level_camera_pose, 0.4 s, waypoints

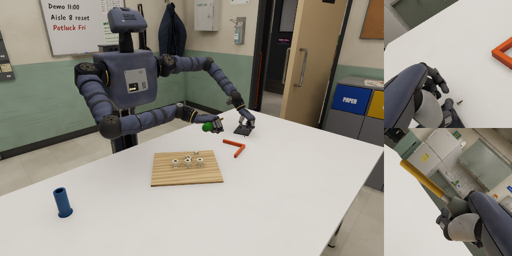R 127 461 951, 52 80 -31, 81 -57 -14, 0, tips 36 62 103, 19 35 72, 5 33 72, -8 28 69, -21 28 68. L 323 589 1273, -6 98 -17, -77 7 63, 3, tips 18 -34 106, 18 -60 107, 6 -43 74, -10 -40 66, -21 -39 59. Camera 624, 0 41 91, 100 0 0
R532615488552580469581443486000t500500500i500500500m500500500r500500500l500500500 L581647568494598483423507563003t500500500i500500500m500500500r500500500l500500500

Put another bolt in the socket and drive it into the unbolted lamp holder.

R532615488551580469581443486000t498503499i503511483m499510484r498514481l499513478 L579655567498598482410506544003
